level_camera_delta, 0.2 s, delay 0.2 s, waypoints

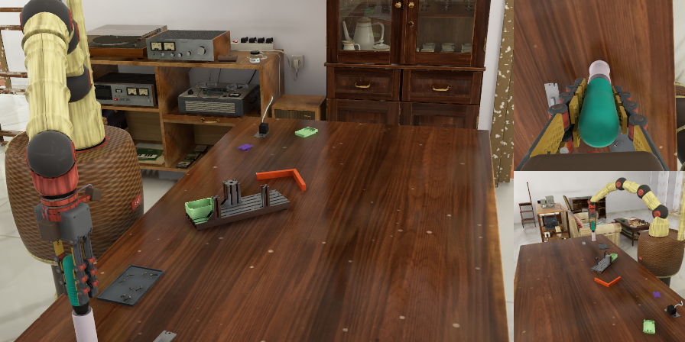R -374 657 1007, 1 100 1, -89 0 46, 36. Base. Camera 809, -2 39 92, 100 4 0

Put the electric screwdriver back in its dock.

R498502500500500500464 B500499500
